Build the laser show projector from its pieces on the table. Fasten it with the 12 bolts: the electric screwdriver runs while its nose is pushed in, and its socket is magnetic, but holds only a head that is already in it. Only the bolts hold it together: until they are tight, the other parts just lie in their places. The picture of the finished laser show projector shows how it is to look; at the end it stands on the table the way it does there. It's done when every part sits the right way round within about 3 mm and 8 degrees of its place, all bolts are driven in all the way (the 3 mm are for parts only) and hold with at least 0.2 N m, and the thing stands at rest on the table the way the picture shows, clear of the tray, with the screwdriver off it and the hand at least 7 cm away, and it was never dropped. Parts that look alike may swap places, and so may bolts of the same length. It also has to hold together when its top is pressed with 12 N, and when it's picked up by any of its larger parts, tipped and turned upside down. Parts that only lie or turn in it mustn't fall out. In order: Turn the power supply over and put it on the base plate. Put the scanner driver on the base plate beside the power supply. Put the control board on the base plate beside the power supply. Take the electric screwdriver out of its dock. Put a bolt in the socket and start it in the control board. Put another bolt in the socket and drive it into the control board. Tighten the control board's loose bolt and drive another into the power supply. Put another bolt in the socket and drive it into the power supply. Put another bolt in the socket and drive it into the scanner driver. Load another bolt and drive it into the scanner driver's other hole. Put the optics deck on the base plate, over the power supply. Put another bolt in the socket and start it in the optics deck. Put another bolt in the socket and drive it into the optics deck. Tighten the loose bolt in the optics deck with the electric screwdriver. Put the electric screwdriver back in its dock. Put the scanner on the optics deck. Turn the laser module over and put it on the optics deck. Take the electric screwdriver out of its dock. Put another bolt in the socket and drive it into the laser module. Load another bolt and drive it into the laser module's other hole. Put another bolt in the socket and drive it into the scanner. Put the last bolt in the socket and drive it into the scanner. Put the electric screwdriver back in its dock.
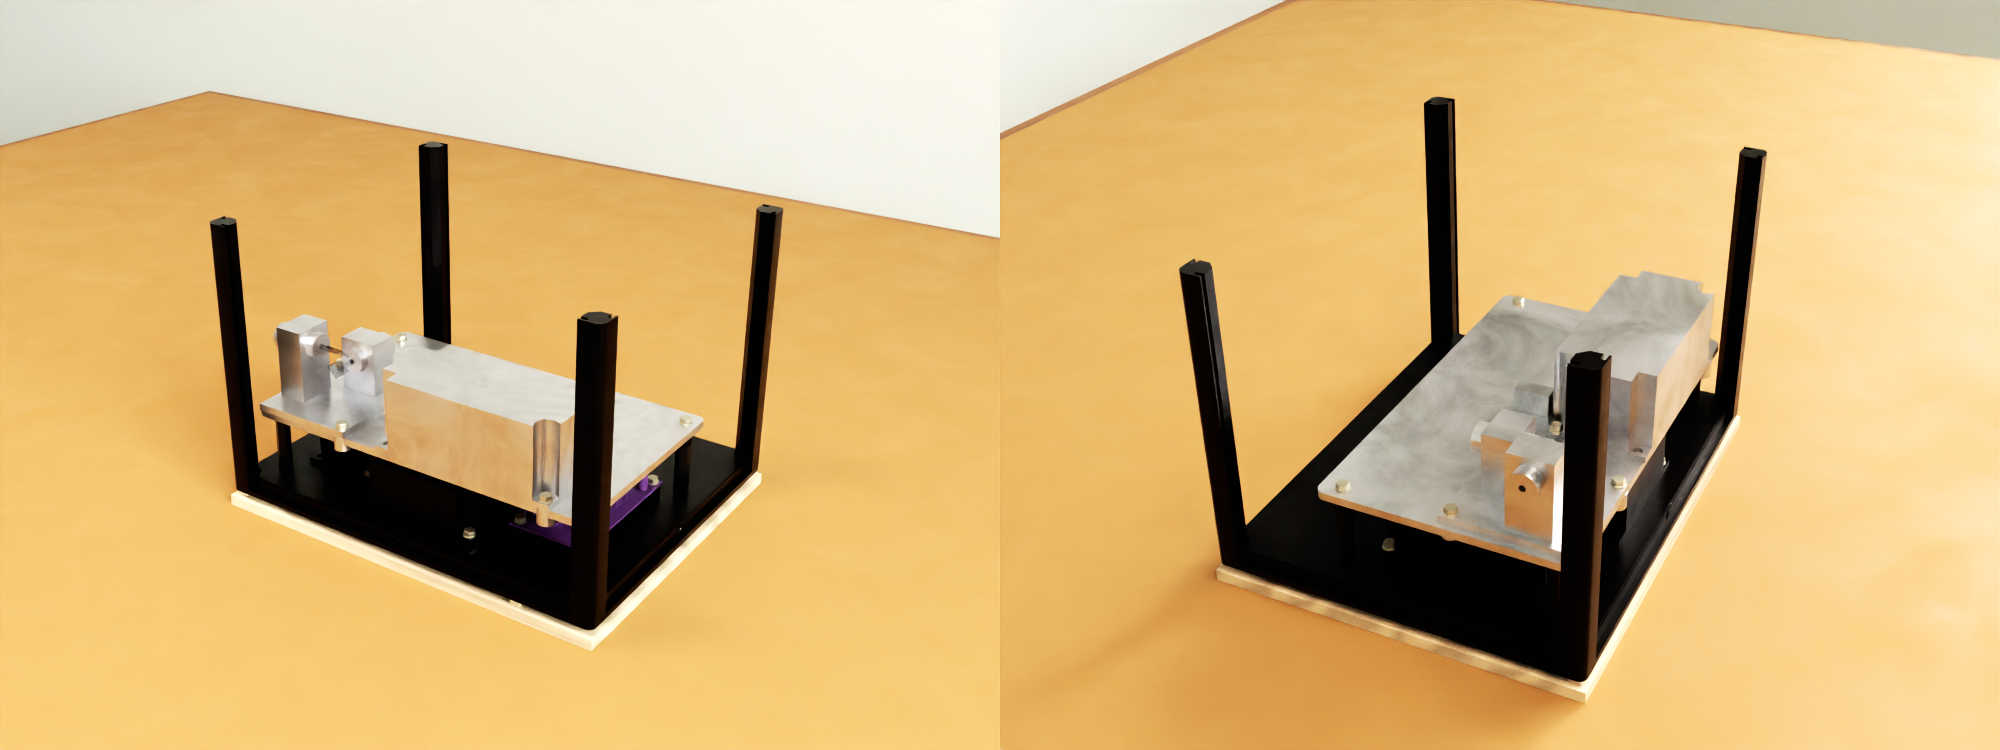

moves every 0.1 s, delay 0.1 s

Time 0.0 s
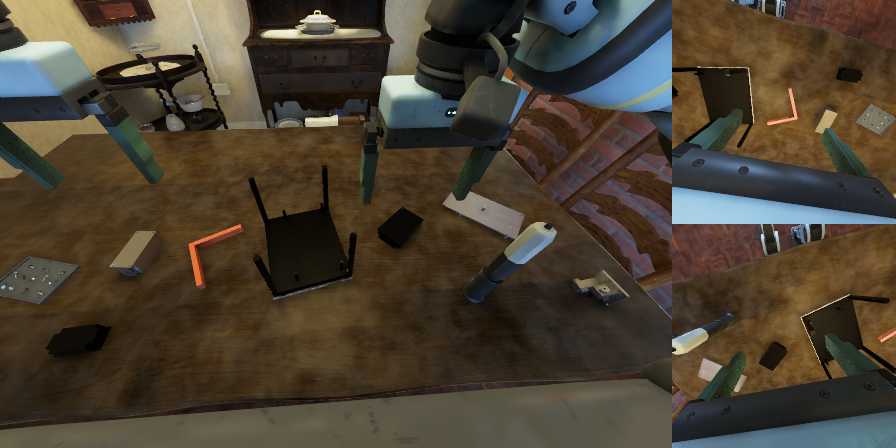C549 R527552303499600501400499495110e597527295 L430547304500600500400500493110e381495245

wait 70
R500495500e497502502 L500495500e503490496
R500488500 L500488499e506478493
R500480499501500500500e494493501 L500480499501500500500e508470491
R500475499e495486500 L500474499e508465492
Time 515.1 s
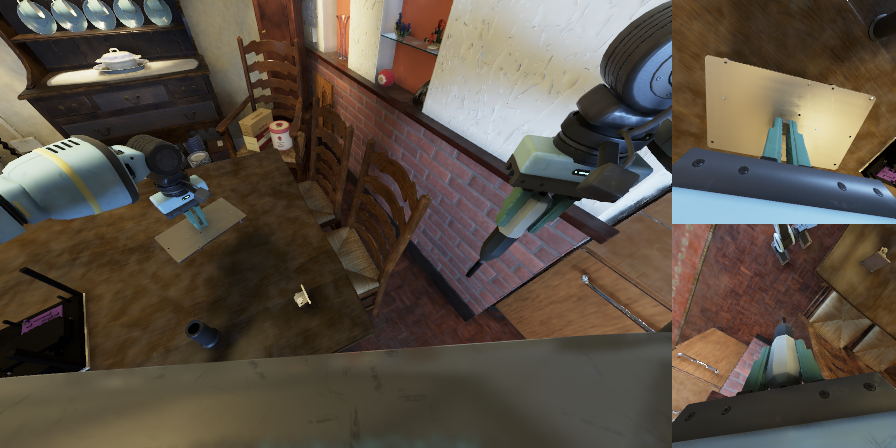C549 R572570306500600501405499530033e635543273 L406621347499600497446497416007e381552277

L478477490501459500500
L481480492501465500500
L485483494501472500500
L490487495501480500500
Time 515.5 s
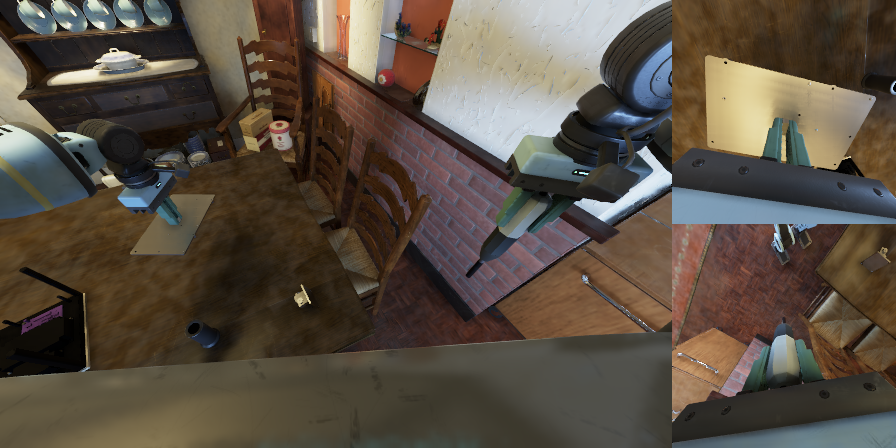C549 R572570306500600501405499530033e635543273 L397611342500600499506499400007e374547270

L493491497500487500500
L496495498500494500500
L499497500500498500500
L500498500
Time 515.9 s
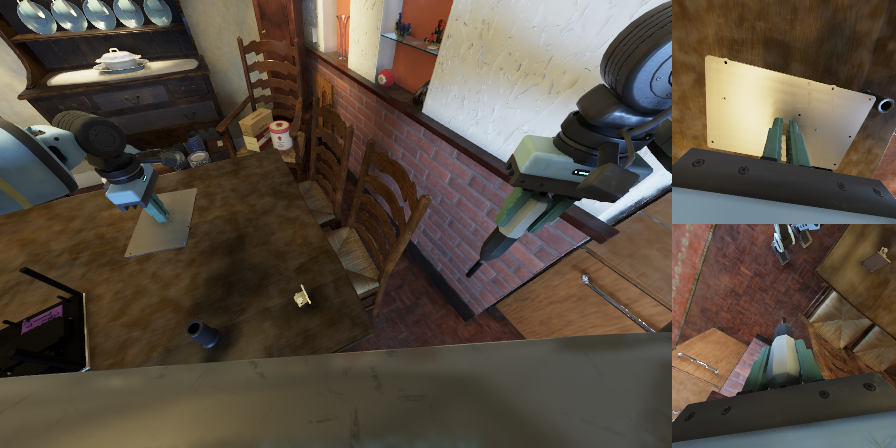C549 R572570306500600501405499530033e635543273 L394607341500600500527500404007e372546267

hold
hold
B500502502
B499506509
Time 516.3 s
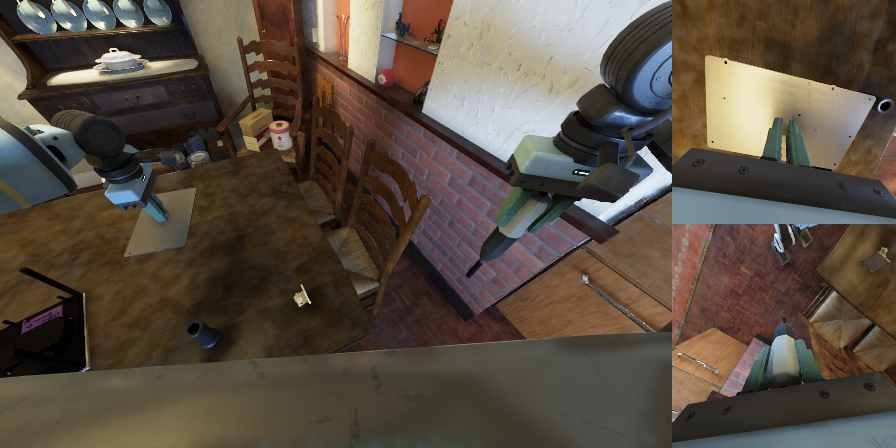C549 R572570306500600501405499530033e635543272 L394607341500600500527500404007e372546267

B498512519
B497519528
B496525537
B495529543
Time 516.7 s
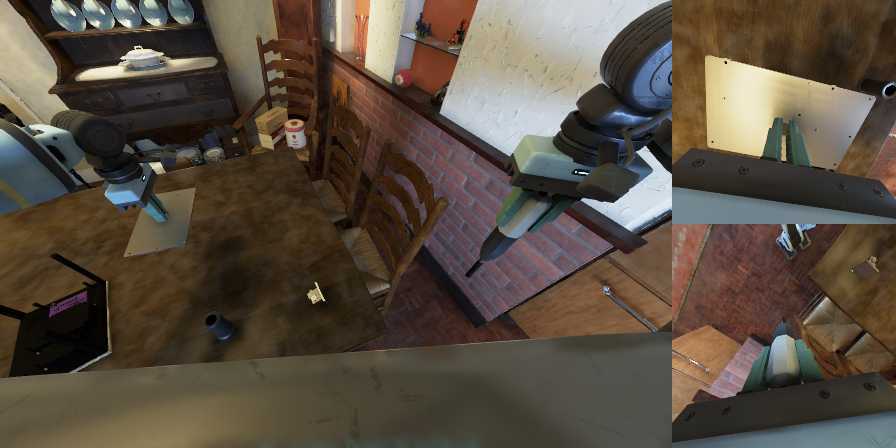C549 R572570306499600501405499530033e637543271 L394607341500600500527500404007e374546269

B494532548
B494534550
B494534550
B494532548
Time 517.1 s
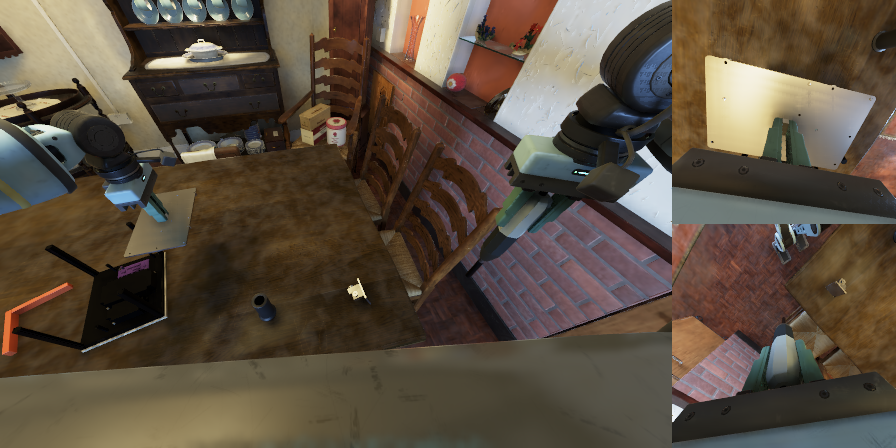C549 R572570306500600501405499530033e638543270 L394607341500600500527500404007e375546270

B495530545
B496526540
B496521533
B497516524
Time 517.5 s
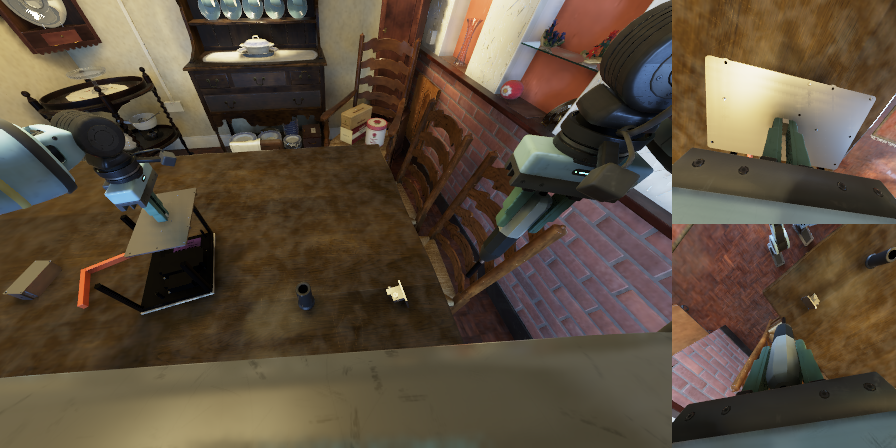C549 R573570306500600501405500530033e638543271 L394607341500600500527500404007e375546269

B499510514
hold
hold
hold
